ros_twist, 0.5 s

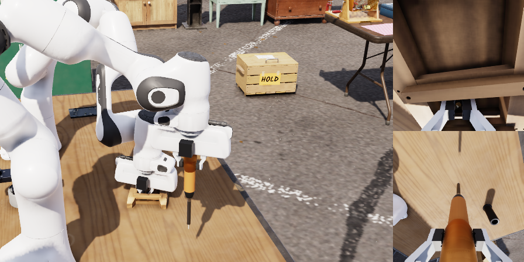R 432 -402 297, 0 1 -100, 87 -50 0, 34. L 374 -84 19, -6 3 -100, 88 -47 -7, 8. Camera 111 -1511 940, 26 86 -43, 96 -28 2

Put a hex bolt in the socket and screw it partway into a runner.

right_twist: {linear: {x: 0.000, y: 0.000, z: 0.000}, angular: {x: 0.00, y: 0.00, z: 0.00}}
right_gripper: {position: 0.000}
left_twist: {linear: {x: 0.000, y: 0.000, z: 0.000}, angular: {x: 0.00, y: 0.00, z: 0.02}}
left_gripper: {position: 0.007}
